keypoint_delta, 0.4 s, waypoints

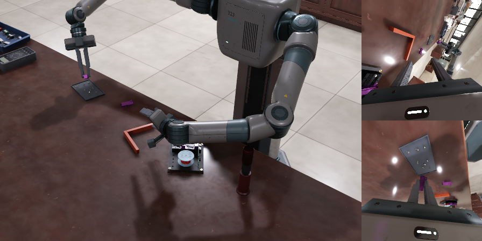R -391 1121 1837, 18 82 -55, 98 -12 14, 15. L -94 1092 1485, -42 38 82, -59 -81 7, 65. Base. Camera 1217, 1 60 80, 100 -2 0

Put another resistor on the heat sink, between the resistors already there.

R575521405544416432529418440 L447525530520413505446444515 B500500500
